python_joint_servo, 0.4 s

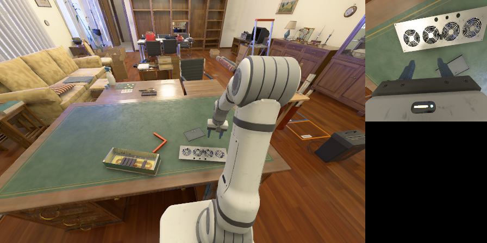R joints 15 20 118 -1 42 0, 493 -121 131, 1 -1 -100, 26 97 0, 59. Torso joints 430. Base. Camera 7 140 709, 74 -9 -66, -12 -99 0
arm.servo_j([0.268, 0.344, 2.063, -0.013, 0.725, -0.001])
arm.gripper.move(0.059)
torso.move(0.430)
base.move(0.000, 0.000, 0.000)

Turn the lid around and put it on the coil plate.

arm.servo_j([0.151, 0.356, 2.205, -0.007, 0.579, 0.061])
